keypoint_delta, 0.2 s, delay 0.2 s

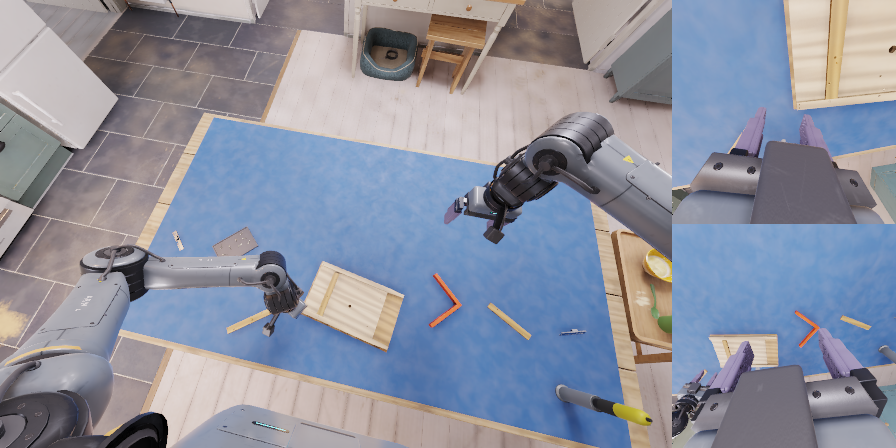R 331 584 233, 1 100 0, 98 -1 -21, 94. L -134 848 57, 0 100 0, 76 0 -65, 50. Base. Camera 933, 0 93 36, 100 0 0

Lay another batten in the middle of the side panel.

R500500500 L415497473492501483508501517
